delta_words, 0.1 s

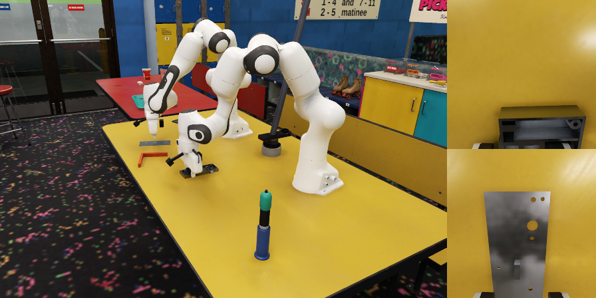R -371 660 1778, 0 100 0, -15 0 99, 44. L -140 688 1384, 1 100 1, -45 -1 89, 46. Camera 711, 0 39 92, 100 -1 0

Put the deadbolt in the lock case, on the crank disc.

R right 0 L right 0 tipaway 0 open 5
